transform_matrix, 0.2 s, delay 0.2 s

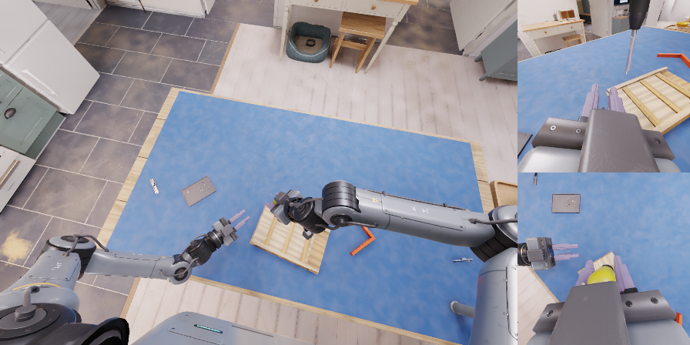R 371 -10 276, 27 42 -86, 84 -54 0, 36. L 320 94 143, 78 -57 -27, -63 -75 -23, 20. Base. Camera 215 12 932, 35 8 -93, 21 -98 0
right matrix: 0.465 0.842 0.273 0.371 0.729 -0.540 0.421 -0.010 0.502 0.003 -0.865 0.276; gripper: 0.036
left matrix: 0.075 -0.627 0.776 0.320 -0.346 -0.746 -0.569 0.094 0.935 -0.226 -0.273 0.143; gripper: 0.020
base: 0.000 0.000 0.000

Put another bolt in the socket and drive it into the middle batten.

right matrix: 0.465 0.842 0.273 0.365 0.729 -0.539 0.422 -0.035 0.502 0.003 -0.865 0.210; gripper: 0.000
left matrix: -0.020 -0.800 0.599 0.337 -0.715 -0.407 -0.568 0.162 0.698 -0.440 -0.565 0.124; gripper: 0.023
